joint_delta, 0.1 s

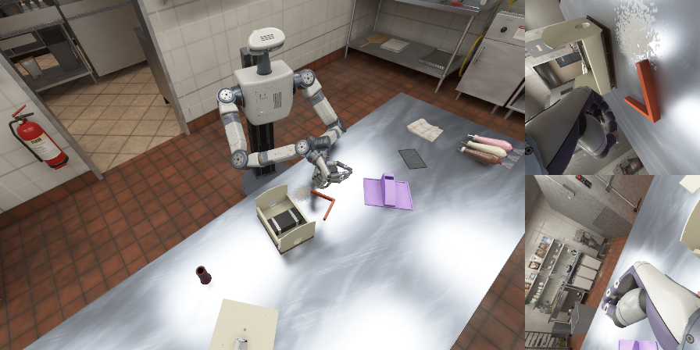R joints 58 6 -55 86 -4 -51 153, 717 110 280, 56 83 1, 80 -53 -26, 0, tips 18 32 122, 22 43 123, 5 41 122, -10 39 75, -21 37 73. L joints 33 25 -40 110 18 -59 -56, 632 92 95, 85 25 -45, -19 96 18, 0, tips 17 -39 106, 19 -52 108, 7 -44 70, -9 -41 62, -21 -40 56. Torso joints 606. Base. Camera 1259 -408 1075, -64 18 -75, 34 94 -7

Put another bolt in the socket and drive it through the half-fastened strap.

R496500499502500498498500t500503499i499496499r500502491l501502486 L500500500501500500500500t500499499i500501499m500500500r500500500l500500500 B500500500
